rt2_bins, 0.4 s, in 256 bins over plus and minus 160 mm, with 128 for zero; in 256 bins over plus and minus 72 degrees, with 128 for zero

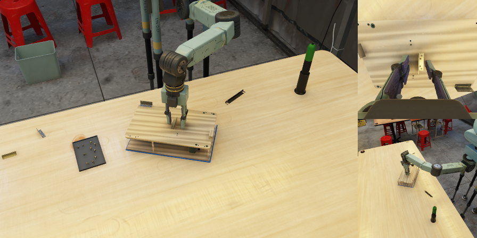R 794 -273 853, 0 0 -100, -55 -84 0, 40. Base. Camera 1670 -549 1713, -70 23 -68, 33 94 -3

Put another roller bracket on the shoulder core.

0 127 126 129 128 128 128 171 128 128 128
